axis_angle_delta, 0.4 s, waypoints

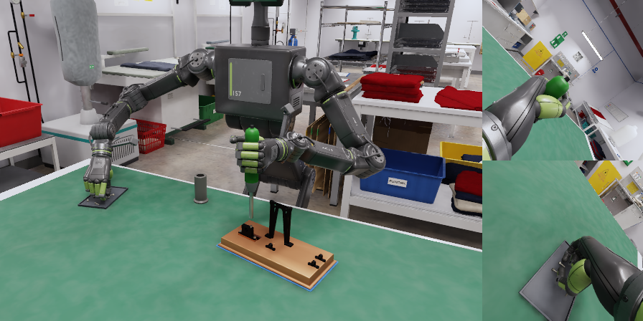R 483 -320 1, 0 0 -100, 86 52 0, 3, tips 17 34 106, 18 60 108, 7 44 74, -10 40 66, -21 39 59. L 544 156 275, 60 -80 7, -79 -60 -13, 0, tips 35 -63 103, 20 -36 71, 6 -35 70, -9 -30 66, -21 -29 64. Base. Camera 1270 567 562, -83 -42 -36, -46 89 1

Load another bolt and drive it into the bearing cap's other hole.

right position: 0.0 0.0 -0.2; gripper: 0.0; thumb: 0.0 0.5 0.0; index: 0.1 -0.8 0.0; middle: 0.0 0.0 0.0; ring: 0.0 0.0 0.0; little: 0.0 0.0 0.0
left position: 0.0 0.0 0.1; rotation: 0.73 0.69 -0.01 0.3; thumb: -0.1 -0.3 -0.2; index: 0.2 -0.7 -1.6; middle: 0.1 -1.0 -1.5; ring: -0.1 -1.4 -1.1; little: 0.0 -1.0 -1.7
base: 0.0 0.0 0.0
